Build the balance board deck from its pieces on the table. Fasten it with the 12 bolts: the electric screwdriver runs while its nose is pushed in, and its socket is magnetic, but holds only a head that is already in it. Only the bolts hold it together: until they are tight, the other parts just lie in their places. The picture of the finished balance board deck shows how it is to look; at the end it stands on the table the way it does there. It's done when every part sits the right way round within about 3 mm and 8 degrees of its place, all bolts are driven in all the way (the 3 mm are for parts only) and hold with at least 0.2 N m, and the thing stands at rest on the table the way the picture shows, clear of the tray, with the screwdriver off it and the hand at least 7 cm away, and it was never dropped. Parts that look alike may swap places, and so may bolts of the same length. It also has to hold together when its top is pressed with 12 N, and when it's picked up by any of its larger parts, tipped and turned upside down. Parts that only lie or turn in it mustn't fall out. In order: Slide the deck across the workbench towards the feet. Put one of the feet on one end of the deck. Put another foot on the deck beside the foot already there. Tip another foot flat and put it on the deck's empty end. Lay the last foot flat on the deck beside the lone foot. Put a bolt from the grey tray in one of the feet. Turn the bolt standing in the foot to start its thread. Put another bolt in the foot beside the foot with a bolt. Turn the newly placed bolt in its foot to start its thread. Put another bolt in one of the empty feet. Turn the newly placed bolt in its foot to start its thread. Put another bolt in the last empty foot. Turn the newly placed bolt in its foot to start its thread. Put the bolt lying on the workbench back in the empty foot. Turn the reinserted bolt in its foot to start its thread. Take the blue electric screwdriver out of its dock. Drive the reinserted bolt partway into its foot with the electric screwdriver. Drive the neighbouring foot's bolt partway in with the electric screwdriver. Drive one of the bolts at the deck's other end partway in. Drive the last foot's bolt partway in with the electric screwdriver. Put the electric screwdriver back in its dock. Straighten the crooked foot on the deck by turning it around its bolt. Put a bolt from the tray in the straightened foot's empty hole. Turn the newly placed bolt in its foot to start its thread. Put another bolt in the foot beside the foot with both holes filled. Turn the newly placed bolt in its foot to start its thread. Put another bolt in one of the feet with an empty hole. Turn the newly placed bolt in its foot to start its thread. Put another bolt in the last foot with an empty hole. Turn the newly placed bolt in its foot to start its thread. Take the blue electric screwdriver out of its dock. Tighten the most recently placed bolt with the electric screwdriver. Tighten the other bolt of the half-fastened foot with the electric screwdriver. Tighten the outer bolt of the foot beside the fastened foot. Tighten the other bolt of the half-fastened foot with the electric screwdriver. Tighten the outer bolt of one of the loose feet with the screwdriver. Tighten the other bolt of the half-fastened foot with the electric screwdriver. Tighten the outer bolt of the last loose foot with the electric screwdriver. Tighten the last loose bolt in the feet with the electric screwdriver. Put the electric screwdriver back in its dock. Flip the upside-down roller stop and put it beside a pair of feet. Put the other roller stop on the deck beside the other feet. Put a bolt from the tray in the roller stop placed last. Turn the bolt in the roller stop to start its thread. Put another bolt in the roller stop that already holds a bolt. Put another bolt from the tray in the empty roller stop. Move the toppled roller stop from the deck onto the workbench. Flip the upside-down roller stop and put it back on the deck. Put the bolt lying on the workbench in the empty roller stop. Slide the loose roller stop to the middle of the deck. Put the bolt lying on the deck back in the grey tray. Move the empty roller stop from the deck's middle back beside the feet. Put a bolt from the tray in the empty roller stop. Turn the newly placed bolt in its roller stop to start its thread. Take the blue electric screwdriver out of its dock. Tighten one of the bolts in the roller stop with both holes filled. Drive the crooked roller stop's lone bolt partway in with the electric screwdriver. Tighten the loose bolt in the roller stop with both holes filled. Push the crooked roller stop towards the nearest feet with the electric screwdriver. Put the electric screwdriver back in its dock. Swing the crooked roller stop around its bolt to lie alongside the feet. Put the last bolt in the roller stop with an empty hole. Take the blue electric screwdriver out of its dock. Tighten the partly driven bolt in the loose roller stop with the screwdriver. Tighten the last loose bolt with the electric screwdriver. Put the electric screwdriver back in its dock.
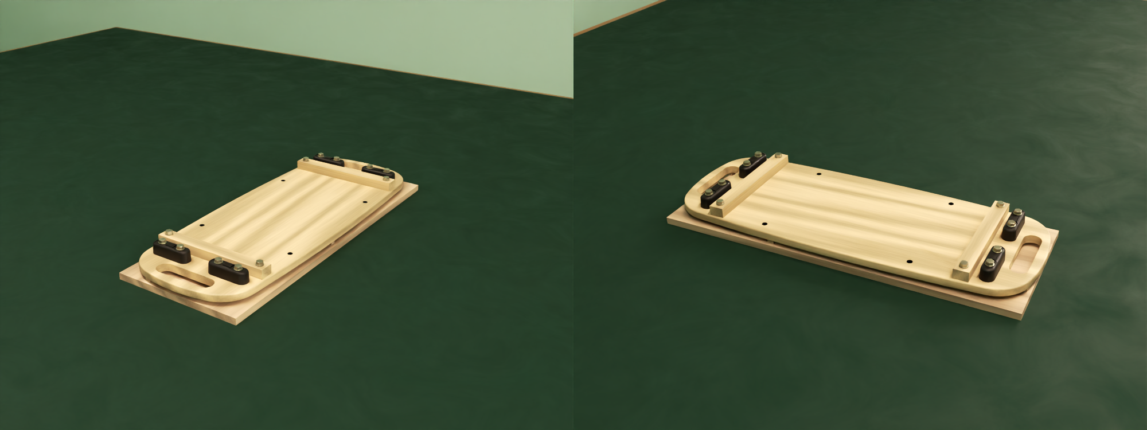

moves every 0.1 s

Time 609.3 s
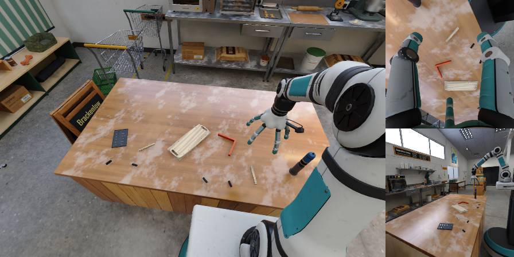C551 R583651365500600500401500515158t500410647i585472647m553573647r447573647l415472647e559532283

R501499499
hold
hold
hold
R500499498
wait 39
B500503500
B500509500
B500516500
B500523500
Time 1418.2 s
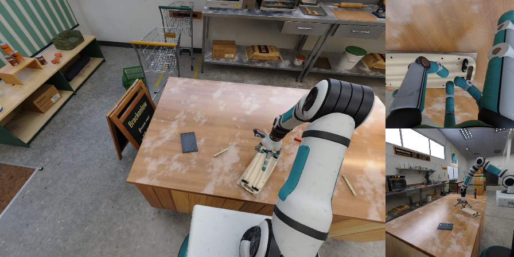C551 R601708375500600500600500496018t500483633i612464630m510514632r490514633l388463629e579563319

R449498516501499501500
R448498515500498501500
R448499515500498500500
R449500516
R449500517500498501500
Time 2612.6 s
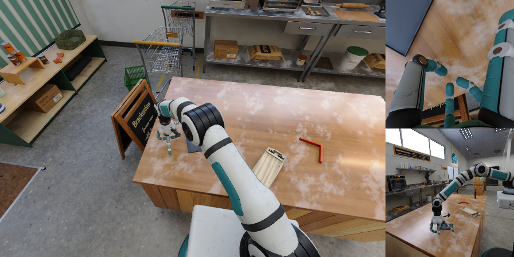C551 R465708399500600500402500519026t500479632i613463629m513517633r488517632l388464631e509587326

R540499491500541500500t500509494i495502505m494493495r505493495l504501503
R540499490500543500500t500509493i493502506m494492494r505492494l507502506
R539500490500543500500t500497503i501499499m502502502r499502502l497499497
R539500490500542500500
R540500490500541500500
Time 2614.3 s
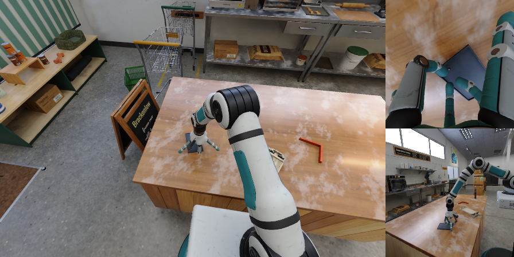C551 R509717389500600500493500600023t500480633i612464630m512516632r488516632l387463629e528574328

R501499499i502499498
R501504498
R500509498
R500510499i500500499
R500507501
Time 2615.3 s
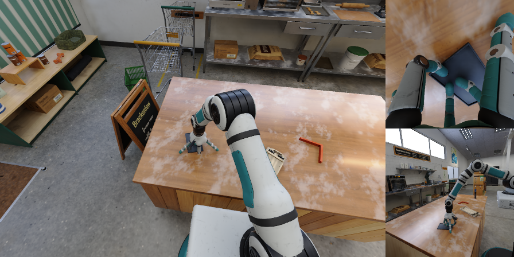C551 R508722391500600500493500600023t500480633i610464632m512516632r488516632l387463629e527579331

R500493502i504499496
R501488500i504499496
R502486498
R501490498
hold
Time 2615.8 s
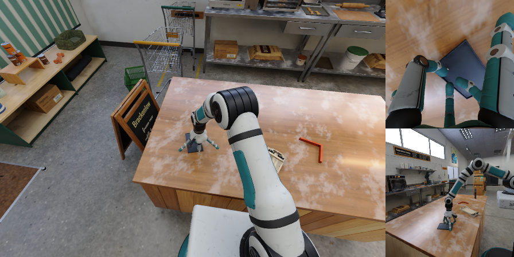C551 R508717392500600500493500600023t500480633i611464631m512516632r488516632l387463629e528575330

R501499499
hold
R501498499
hold
R500492498
R501482498i502499498
R501477497500508500500t500503500m498497500r502498500
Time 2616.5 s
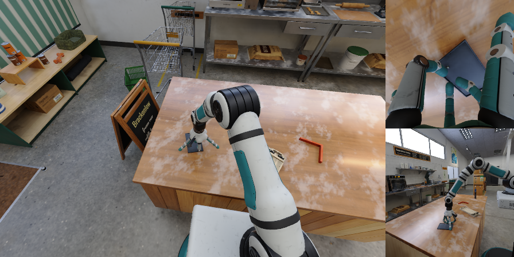C551 R508713392500600500493500600023t500480633i611464631m512516632r488516632l387463629e528573328

R501481496500522500500t500503498m498498499r501498499l501500501
R500489497500533500500t500509494i499500500m495493495r505493495l505501504
R500496497500540500500t500515488i496501503m492489490r509488490l506502505
R500499497500543500500t500514489i494502505m492489490r508489490l506502505
R501499497500544500500t500508496i495502504m495493495r505493495l506502505
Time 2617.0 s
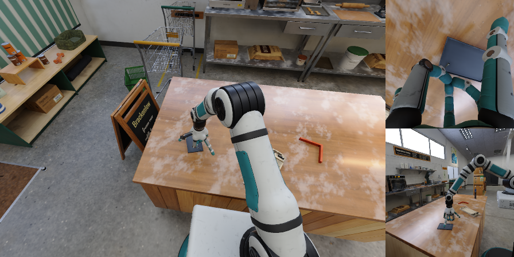C551 R508708390500600500544500590003t500492625i606466635m507508627r493507627l392465633e528569326

R501498498500544500500t500490508i505498496m503506506r497507506l495499496
R501498498500545500500t500490508
R501499498501545500500i508497493r497507506
R501499497501544500500t500496503l497499497
R501499497500544500500i504499497
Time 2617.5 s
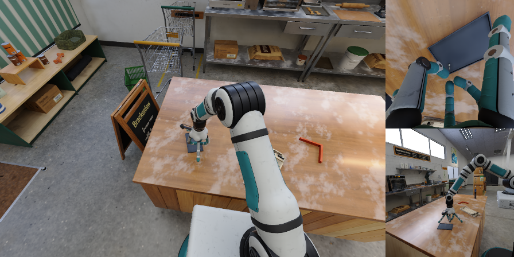C551 R508708390500600500598499520016t500484632i607465634m510513632r491513632l388464630e528568325

R500499498500544500500i507498494
R501505497500535500500i506498494
R501513496500520500500i503499497
R501515496500510500500
R500510498501505500500
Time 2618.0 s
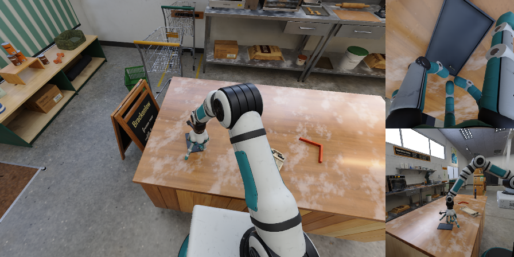C551 R508712388501600499595499469016t500483633i611464631m510513632r491513632l387464629e528571327

R501505498i503499497
R501501498
hold
hold
hold
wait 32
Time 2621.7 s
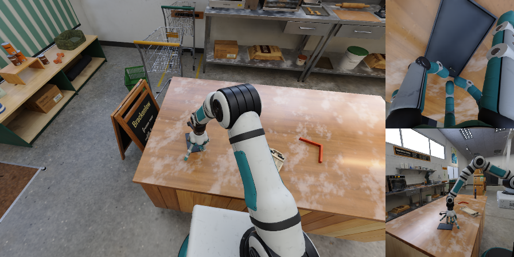C551 R508715388501600500594499466016t500483633i612464630m510513632r491513632l387464629e528572327

R501502500499498501500
R501509502498492502500
R501514503497490502500
R501513501498493501500
R500509500499497500500
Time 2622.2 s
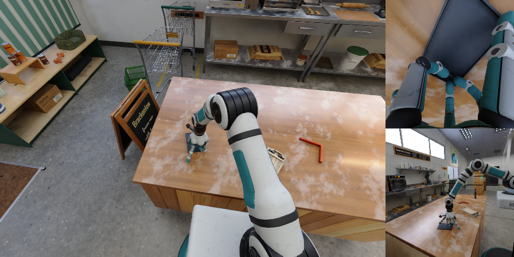C551 R508720389499600496597500477016t500483633i612464630m510513632r491513633l387464629e528577330

R500506499
R501505499
hold
R501501499500500500500
hold
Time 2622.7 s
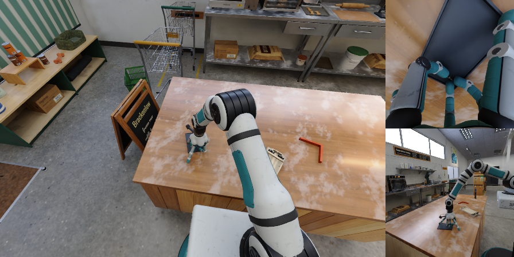C551 R508722390499600498597500477016t500483633i613463629m510513632r491513632l387464629e528578331

Rm500501501
hold
Rt500503500i500501500m498498501r502498500
Rt500505500m497497500r503496500
Rt500505500m497496500
Rt500500499i501500499m500500499r500500499
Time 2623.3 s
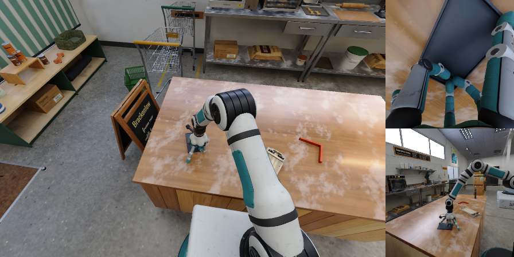C551 R508722390499600498597501477008t500488633i612464630m507510633r493510633l387464629e527578331

Rt500502498i499500501m498498498r501498498l503501503
Rt500502498i497501503m498498498r502498498l506502505
Rt500503499i495501504
Ri494502505l506502505
R501499498i494502506l506502505
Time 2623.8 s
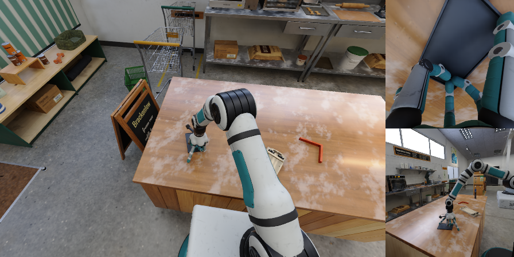C551 R508722390499600498597501477006t500490631i611464631m507509632r493509632l394466634e528578331

R501496497l506502504
R501494498i494502505l506502504
R501492499l505501504
R501492499l504501503
hold
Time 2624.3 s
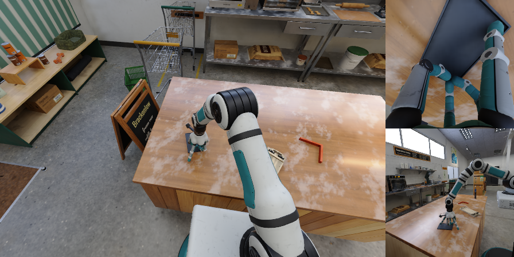C551 R509719389499600497597500477006t500490631i602467639m507509632r493509632l401468640e528577330

Rl501500500
Rm498499499
Rl500500499
Rl501500500
hold
R503491499l499500500
R506482499i504499497
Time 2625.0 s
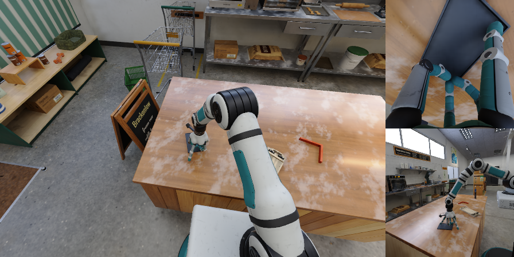C551 R509718389499600497597500477006t500490631i601467639m507509632r493509632l403468640e528575329

R513474499500498500500t500500501r502500500l498499499
R522471498499496500500i504499496l498499499
R529476499499487499500i504499497m498500499l497499498
R533485500498475499500
R535492499497465498500m498500499
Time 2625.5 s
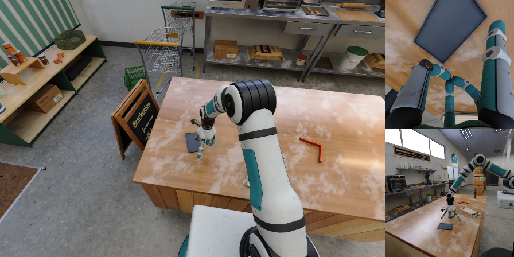C551 R521706389501600495600499498006t500490632i604466637m507509632r493509632l399467639e535567326

R536496499496460498500i503499498l498500499
R536498498495458499500t500500499m499499499r500500499
R536498499494458499500
R537498499494458500500
R537499499494458500500
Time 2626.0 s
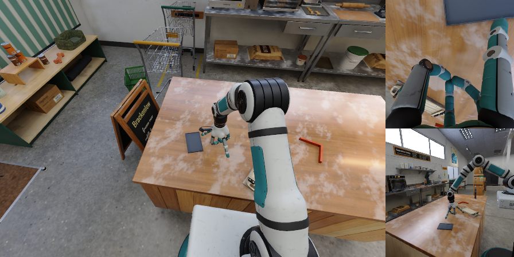C551 R540705389508599490573501568006t500490631i605466636m507509632r493509632l397467637e543567327

R537499499493458500500i502499498
R537500499491459500500
R539500499489460500500l500499499
R541500499487462498500
R543499499484465496500
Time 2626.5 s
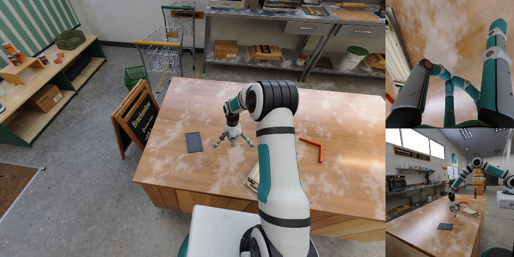C551 R561705389519596481507518598006t500490631i604466637m507509632r493509632l398466637e550570330

R545499498482468493500
R548500498479470492500l499500500
R550501499477471493500
R550501499475473494500
R549499499473475494500
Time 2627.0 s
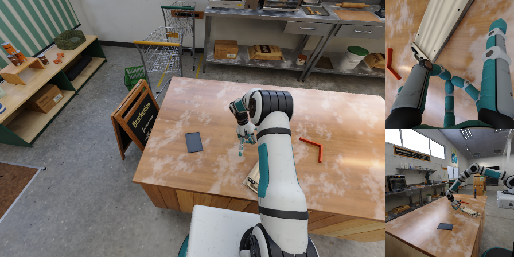C551 R588705388544581463460555573006t500489631i604466637m507509632r493509632l396466637e556584337

R546500500476479495500
R544502500480484496500
R539503499487490498500
R533503499
R524502499
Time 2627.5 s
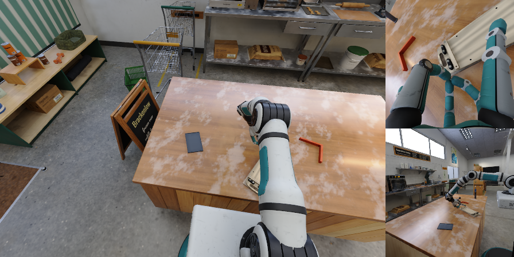C551 R610706388558566453448575541006t500490631i604466637m507509632r493509632l396466637e563598340

R515501499500499499500
R507500499
hold
hold
hold
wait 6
